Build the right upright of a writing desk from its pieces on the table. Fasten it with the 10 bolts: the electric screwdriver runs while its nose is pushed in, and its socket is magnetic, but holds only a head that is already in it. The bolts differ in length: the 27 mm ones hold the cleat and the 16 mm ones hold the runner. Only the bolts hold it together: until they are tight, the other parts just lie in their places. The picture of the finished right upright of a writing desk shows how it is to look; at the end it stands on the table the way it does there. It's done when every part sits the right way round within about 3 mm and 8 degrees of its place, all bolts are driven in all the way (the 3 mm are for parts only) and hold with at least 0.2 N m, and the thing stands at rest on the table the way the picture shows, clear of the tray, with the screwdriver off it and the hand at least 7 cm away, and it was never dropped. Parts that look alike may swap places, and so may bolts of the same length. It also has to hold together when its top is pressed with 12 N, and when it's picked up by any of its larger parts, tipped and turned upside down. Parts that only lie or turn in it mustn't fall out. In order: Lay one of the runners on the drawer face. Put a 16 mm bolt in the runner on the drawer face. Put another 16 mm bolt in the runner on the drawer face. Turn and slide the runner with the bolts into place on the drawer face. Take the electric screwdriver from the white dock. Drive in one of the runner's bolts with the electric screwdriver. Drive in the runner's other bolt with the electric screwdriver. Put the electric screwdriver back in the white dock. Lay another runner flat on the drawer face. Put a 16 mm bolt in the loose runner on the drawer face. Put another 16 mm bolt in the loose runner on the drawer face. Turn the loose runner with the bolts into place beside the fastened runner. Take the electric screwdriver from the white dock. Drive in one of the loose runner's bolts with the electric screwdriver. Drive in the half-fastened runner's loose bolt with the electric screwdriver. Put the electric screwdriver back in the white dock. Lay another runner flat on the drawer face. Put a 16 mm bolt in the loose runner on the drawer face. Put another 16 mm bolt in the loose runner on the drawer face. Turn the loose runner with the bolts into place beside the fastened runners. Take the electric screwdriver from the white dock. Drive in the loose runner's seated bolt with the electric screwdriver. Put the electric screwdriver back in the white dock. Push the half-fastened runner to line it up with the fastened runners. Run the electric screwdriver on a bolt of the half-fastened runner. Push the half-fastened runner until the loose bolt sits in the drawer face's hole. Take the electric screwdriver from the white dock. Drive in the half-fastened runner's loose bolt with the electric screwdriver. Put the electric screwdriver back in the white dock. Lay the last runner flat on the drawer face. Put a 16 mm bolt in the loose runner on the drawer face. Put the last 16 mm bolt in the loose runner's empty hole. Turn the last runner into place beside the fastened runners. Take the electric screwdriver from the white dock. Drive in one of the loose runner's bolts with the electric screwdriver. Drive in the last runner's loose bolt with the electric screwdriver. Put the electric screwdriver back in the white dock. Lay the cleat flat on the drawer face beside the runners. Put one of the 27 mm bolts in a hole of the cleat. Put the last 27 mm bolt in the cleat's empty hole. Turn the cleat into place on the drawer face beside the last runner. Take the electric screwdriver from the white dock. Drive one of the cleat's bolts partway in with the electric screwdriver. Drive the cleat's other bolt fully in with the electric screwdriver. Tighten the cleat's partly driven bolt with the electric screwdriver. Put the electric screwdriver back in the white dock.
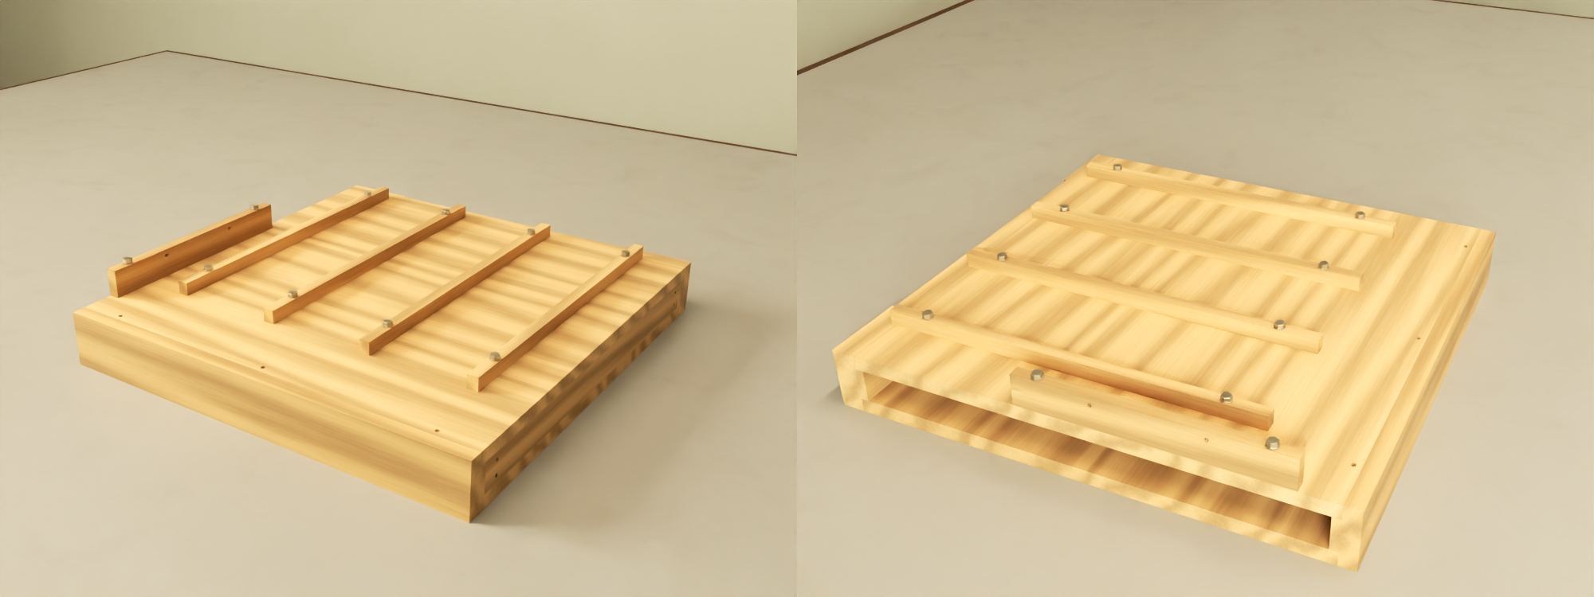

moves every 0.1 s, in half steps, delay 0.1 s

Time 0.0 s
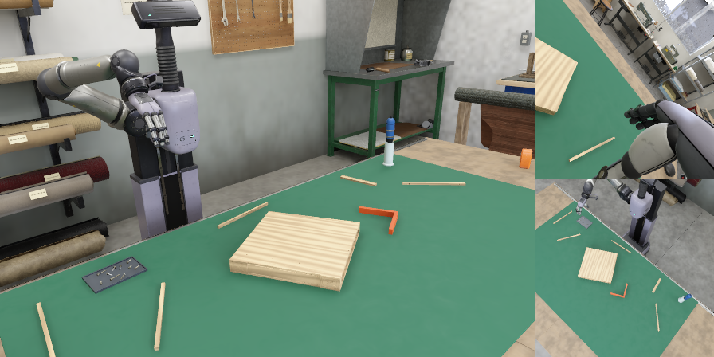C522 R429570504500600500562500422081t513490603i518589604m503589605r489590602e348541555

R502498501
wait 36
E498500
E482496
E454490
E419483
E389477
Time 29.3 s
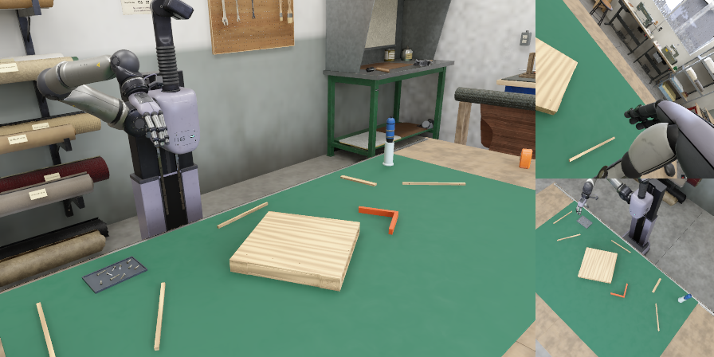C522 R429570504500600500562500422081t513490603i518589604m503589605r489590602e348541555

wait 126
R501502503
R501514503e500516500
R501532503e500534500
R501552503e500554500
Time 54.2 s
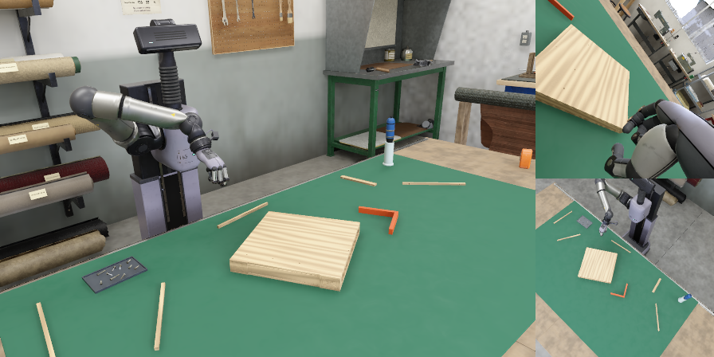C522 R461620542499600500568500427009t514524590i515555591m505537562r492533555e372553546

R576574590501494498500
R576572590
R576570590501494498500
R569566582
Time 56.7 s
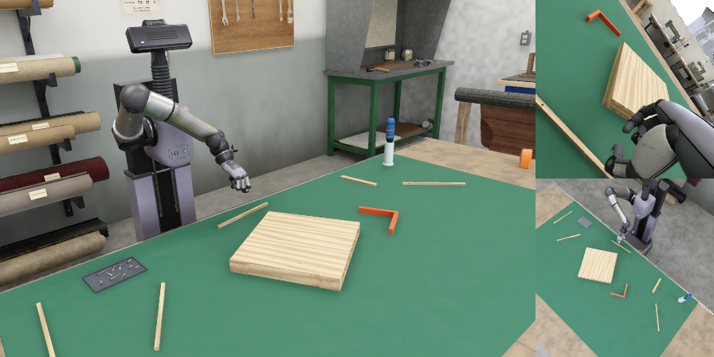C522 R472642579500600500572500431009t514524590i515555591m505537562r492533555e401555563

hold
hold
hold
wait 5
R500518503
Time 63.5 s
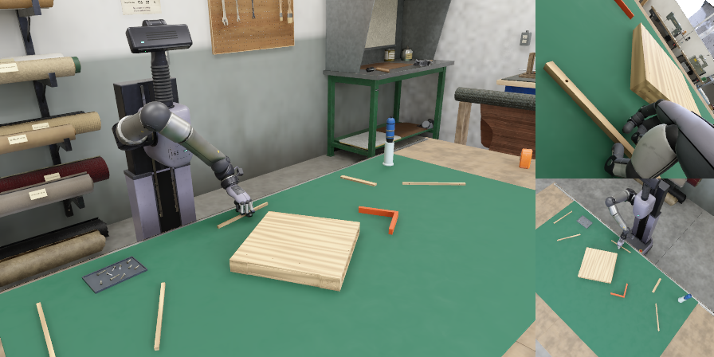C522 R474665580499600500569501428009t514524590i515555591m505537562r492533555e414569562

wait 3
R500500503
hold
R499502502
R500502500
Rt500502500i500498500
Ri500498499m500500499
Rt501505498i501496498m500500497r500500498
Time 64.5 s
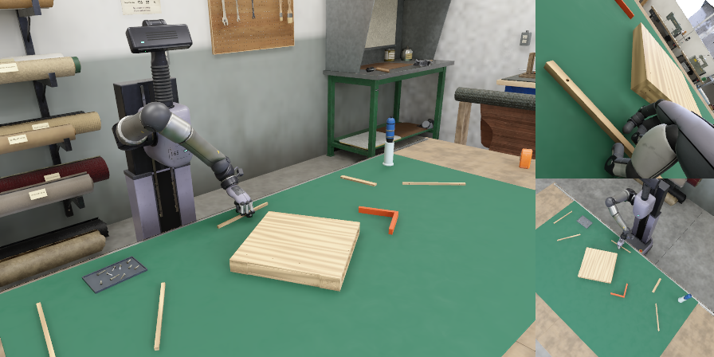C522 R474665580499600500569500428008t514525590i515554591m505537562r492533555e414570562

Ri501496499
Rm500500497r500500497
Rt500502500i500498500m500500497
R500500503t500502500i500498499r500500498
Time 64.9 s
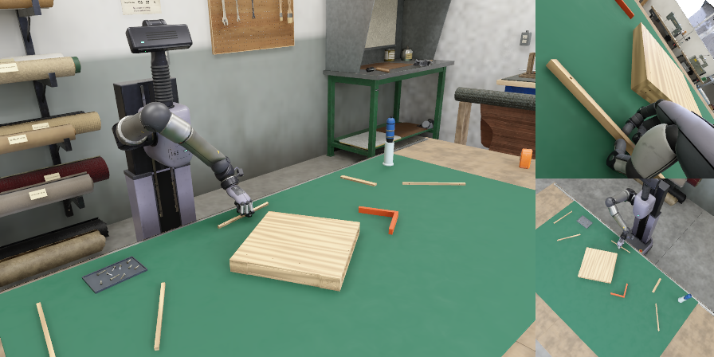C522 R474665580499600500569501428002t515529588i516550590m505537559r492533552e414570562

Rt500502500m500500497r500500498
R499502502i500499500r500500498
Rt500502500i500498500m500500498r500500498
R500502500t500502500m500500498r500501498
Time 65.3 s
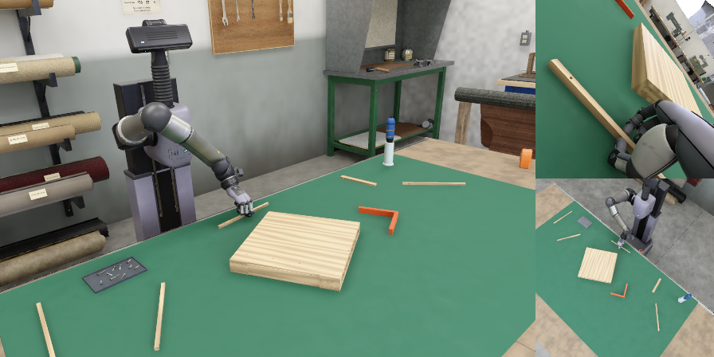C522 R474666580499600500569500428000t515530589i516549590m505537556r492533550e414570562

R500502500t500503500i500498500m500500498
Ri500498500m500501498
Rt500502500r500501499
Rt500503499
Ri500498500r500501499
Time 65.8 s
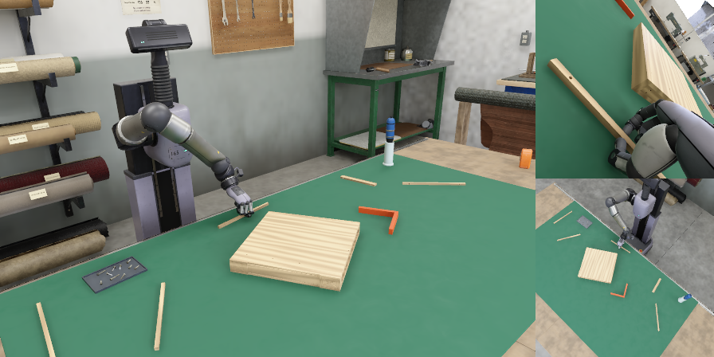C522 R474666580500600500569500428000t515531589i516548590m505538553r492535548e414570562

Ri500497500
Rt500504499r500501499
hold
R499500502
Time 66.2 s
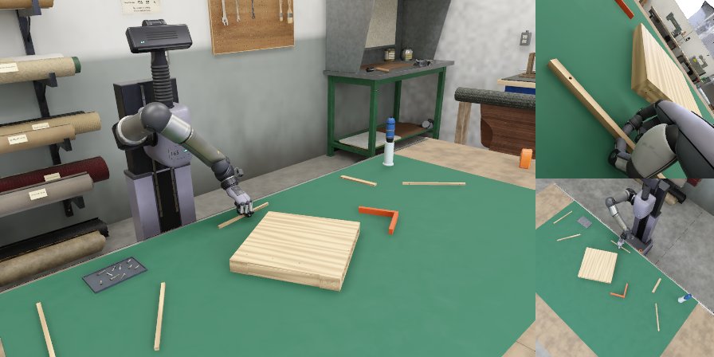C522 R474666580500600500569500428000t515531590i516548590m505538553r492536547e414570562

hold
hold
Ri501496498
hold
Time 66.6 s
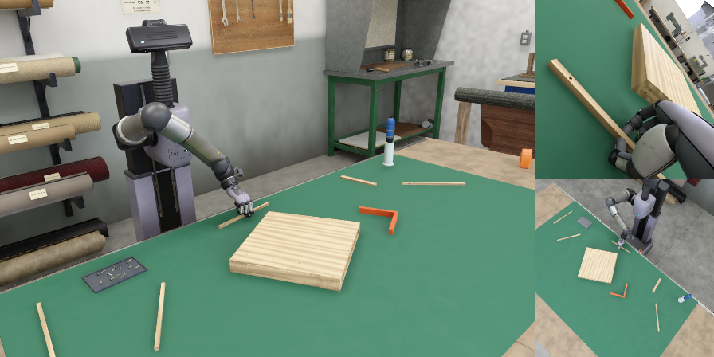C522 R474665580500600500569500428000t515531590i515548591m505538553r492536547e414570562

hold
Rt500504498
hold
Re518472530
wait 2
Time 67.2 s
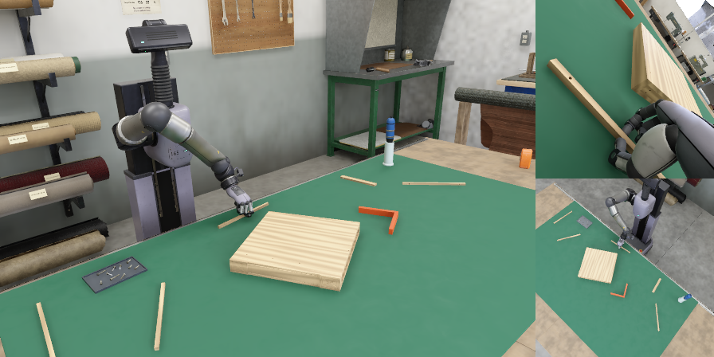C522 R474666580499600500569500428000t515531590i516548591m505538553r492536547e415569563

hold
hold
hold
hold
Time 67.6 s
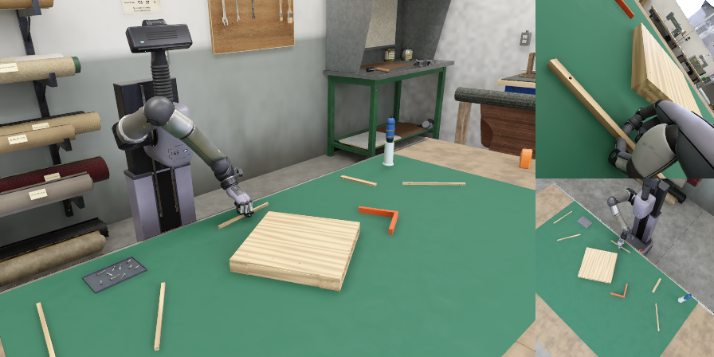C522 R474666580499600500569500428000t515531590i516548591m505538553r492536547e416566566

hold
Rt501504498
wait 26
E499497
E495479
E488451
E481425
E479418
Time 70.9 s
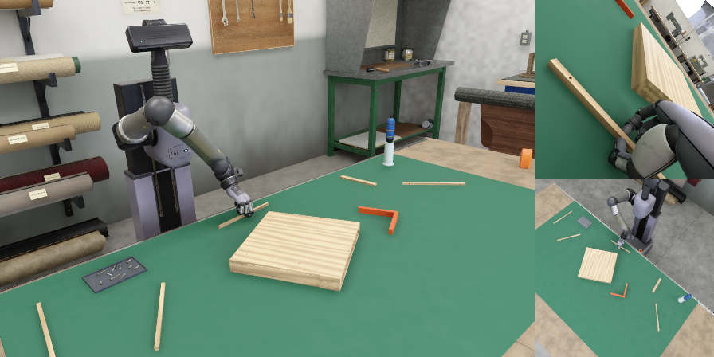C522 R474666580499600500569500428000t515531590i516548591m505538553r492536547e416566566

E483434
hold
hold
hold
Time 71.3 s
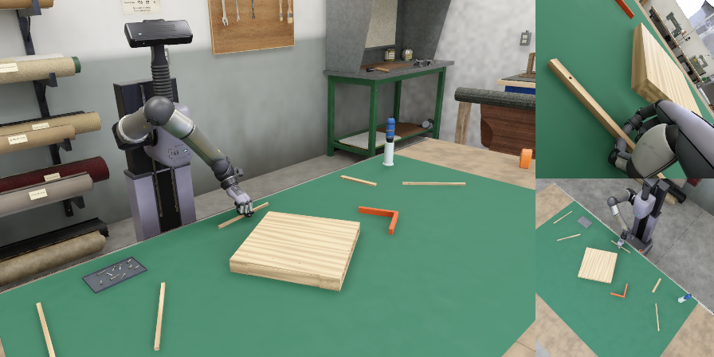C522 R474666580499600500569500428000t515531590i516548591m505538553r492536547e416566566

hold
hold
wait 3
R502496501
R501480503
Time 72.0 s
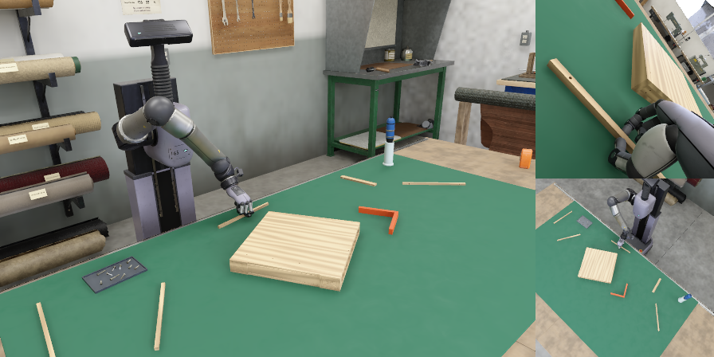C522 R474666580499600500569500428000t515531590i516548591m505538553r492536547e416566566

R500460500
R498432499
R497412494500502500500
R496404479500510500500
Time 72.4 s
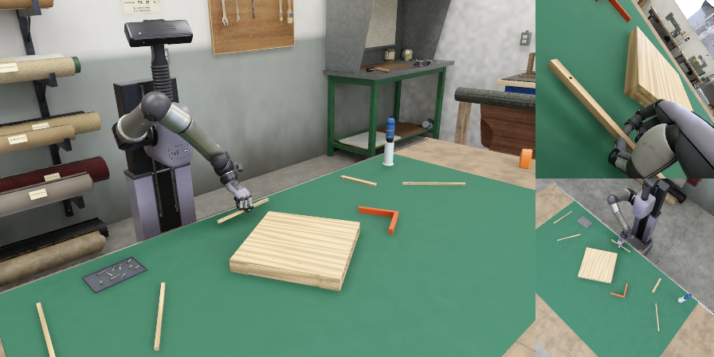C522 R474659580499600500569501428000t515531590i516548591m505538553r492536547e414562566

R498414460500522500500
R499440442500534500500
R501464427500542500500
R502482418500548500500
